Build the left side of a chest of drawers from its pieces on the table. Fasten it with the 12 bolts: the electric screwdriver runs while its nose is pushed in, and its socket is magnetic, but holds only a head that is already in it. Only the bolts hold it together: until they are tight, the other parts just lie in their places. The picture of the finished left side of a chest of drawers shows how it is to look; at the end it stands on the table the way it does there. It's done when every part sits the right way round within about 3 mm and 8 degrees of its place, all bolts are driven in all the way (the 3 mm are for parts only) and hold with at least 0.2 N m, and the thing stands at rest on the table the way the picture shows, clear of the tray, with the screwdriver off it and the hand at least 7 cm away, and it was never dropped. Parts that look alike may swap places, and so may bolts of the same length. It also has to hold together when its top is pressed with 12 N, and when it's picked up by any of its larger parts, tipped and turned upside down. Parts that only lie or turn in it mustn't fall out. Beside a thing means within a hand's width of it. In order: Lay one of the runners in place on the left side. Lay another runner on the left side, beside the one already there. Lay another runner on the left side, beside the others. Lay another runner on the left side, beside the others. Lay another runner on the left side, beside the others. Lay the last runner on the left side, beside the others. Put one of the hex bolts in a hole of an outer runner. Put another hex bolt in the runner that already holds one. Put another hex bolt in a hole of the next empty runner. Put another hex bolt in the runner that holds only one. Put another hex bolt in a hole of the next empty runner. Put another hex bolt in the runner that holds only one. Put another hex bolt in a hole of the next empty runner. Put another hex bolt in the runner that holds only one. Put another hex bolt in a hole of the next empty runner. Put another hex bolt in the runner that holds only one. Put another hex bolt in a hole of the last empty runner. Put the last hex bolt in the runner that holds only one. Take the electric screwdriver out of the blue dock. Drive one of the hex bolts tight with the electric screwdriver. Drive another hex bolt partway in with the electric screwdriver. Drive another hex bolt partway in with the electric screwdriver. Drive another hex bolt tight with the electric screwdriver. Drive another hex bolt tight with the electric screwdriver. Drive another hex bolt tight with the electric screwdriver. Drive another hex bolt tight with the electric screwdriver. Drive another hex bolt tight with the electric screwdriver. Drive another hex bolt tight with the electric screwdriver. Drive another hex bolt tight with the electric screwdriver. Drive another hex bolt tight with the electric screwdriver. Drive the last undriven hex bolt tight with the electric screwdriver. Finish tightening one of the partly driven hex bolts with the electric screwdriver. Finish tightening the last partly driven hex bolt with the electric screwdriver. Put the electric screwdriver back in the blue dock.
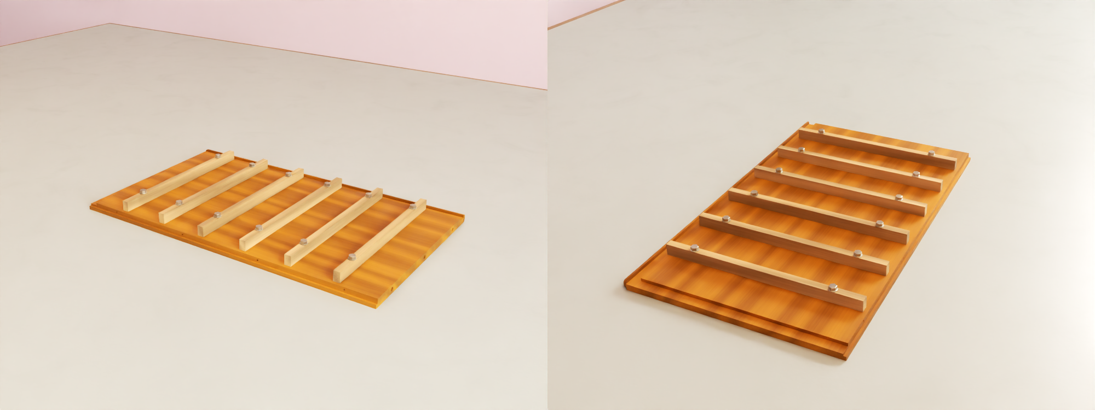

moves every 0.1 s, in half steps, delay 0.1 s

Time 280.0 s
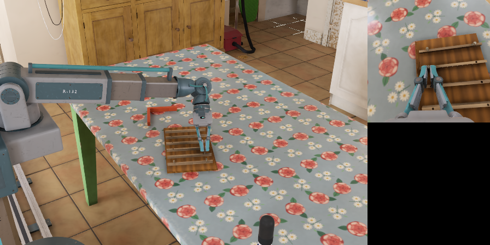C530 R513721586505579439400506499006e487671614

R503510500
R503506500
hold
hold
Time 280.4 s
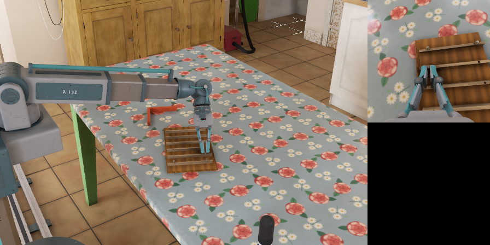C530 R513722586505579439400506499006e487672613

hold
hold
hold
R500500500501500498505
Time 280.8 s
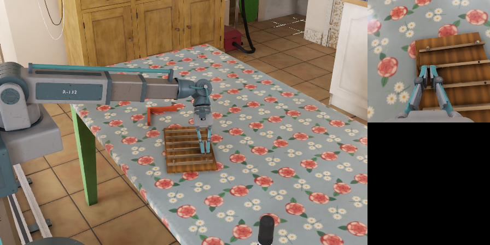C530 R513722586505579439400506499006e488672613

hold
hold
hold
hold
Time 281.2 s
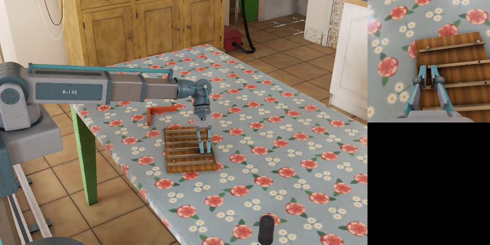C530 R513722586506579439400506499011e487672613

hold
hold
hold
hold
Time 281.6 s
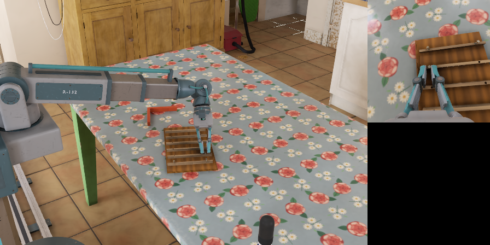C530 R513722586506579439400507499011e487672613

hold
hold
hold
hold
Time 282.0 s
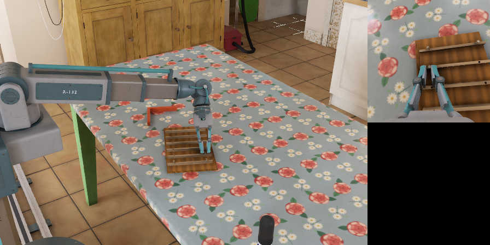C530 R513722586506579439400506499011e487672613

hold
hold
hold
hold
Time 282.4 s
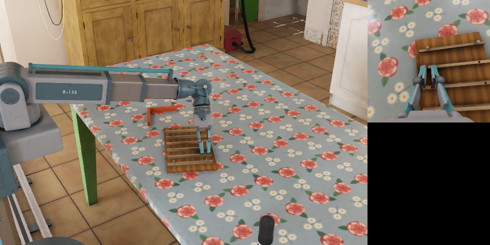C530 R513722586506579439400506499011e487672613

hold
hold
hold
hold
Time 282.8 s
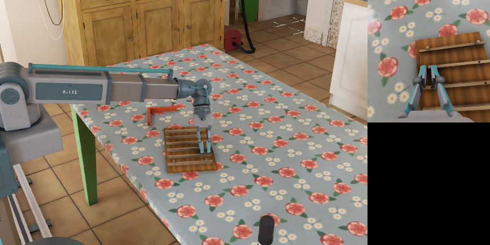C530 R513722586506579439400506499011e487672613

hold
hold
hold
hold
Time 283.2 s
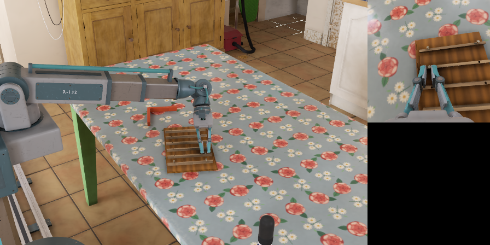C530 R513722586506579439400506499011e487672613

hold
hold
hold
hold
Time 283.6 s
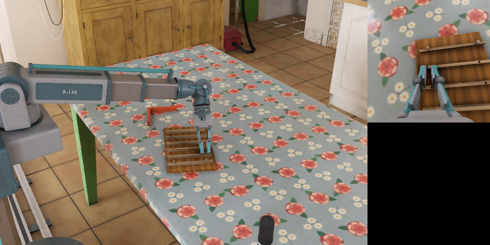C530 R513722586506579439400506499011e487672613

hold
hold
hold
hold
